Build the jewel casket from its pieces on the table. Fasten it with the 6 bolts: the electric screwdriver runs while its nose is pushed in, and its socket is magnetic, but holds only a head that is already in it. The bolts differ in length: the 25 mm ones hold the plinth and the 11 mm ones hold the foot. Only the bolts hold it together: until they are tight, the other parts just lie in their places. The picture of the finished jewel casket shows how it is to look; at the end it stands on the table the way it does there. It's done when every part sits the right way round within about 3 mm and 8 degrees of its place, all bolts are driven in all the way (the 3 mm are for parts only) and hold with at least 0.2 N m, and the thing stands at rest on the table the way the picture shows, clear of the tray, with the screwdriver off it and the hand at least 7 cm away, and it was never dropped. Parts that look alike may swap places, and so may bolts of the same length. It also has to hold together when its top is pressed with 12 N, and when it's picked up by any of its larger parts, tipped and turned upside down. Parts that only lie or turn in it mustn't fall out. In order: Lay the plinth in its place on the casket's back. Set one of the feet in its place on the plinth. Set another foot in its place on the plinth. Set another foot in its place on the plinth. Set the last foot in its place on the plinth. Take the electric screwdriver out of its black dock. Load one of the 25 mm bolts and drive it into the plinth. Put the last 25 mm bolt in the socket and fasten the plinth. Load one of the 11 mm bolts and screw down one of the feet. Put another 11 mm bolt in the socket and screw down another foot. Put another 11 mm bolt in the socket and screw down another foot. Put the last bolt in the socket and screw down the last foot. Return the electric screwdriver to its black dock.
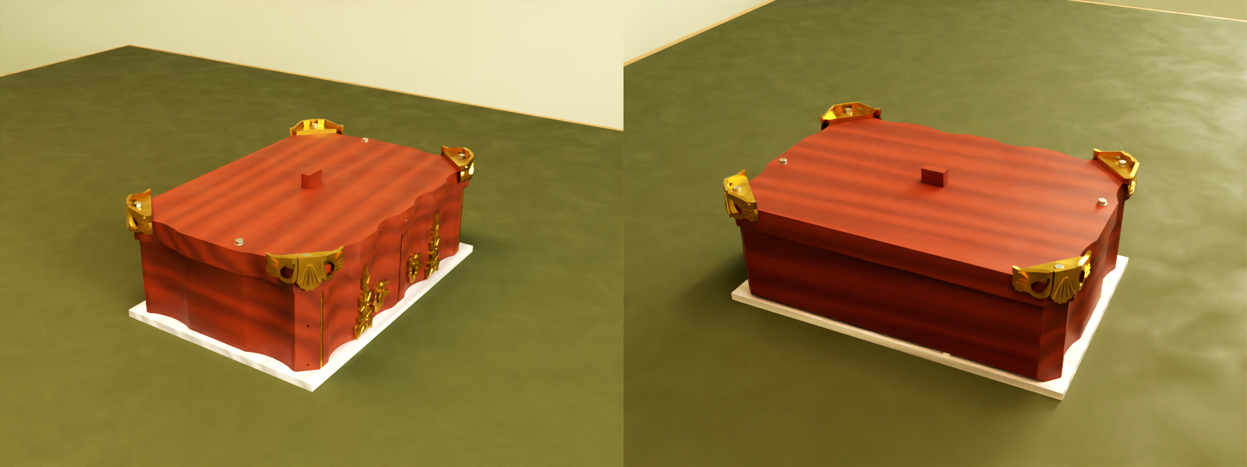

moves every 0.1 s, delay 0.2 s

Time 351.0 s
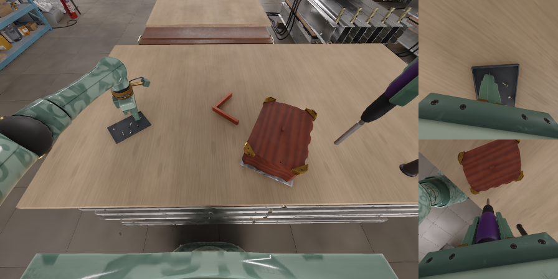C556 R582548306500600500551500586034e631517258 L425630364500600500537500407000e407565295 E500556

hold
hold
hold
hold
hold
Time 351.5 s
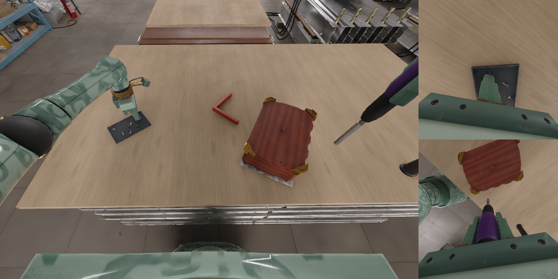C556 R582548306500600500551500586034e631517258 L425630364500600500537500407000e407565295 E500556

hold
hold
hold
hold
hold
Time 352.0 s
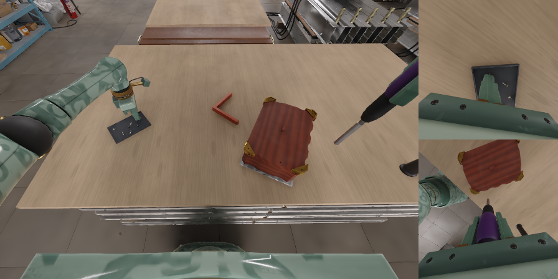C556 R582548306500600500551500586034e631517258 L425630364500600500537500407000e407565295 E500556

hold
hold
hold
hold
hold
